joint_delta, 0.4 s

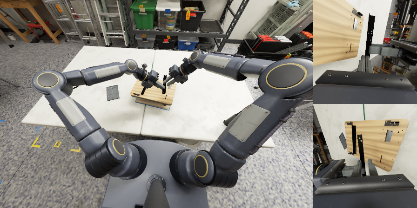R joints 2 35 20 89 7 53 10, 503 -15 205, 0 62 -79, 0 -79 -62, 20. L joints 37 51 66 100 -21 45 -152, 470 10 199, 0 -79 -62, 0 -62 79, 1. Torso joints 456. Base. Camera 42 7 695, 52 5 -85, 10 -100 0

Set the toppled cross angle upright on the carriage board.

R497505499502499492501480 L500500500500500500500499 B500500500
